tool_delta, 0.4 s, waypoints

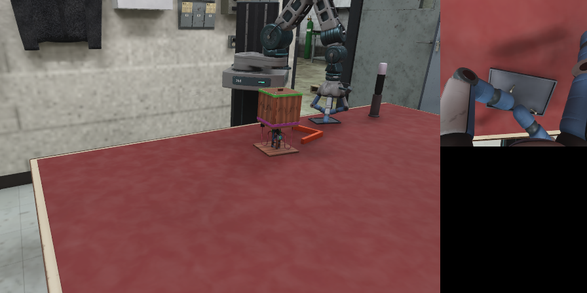R 470 388 1404, 0 100 0, -94 0 35, 6, tips 0 -13 127, 124 0 138, 0 12 127, -124 0 138. Base. Camera 1169, 1 36 93, 100 -2 0

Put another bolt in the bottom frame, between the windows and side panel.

R503494523499501457501t500500500i500500500m500500500r500500500 B500500500
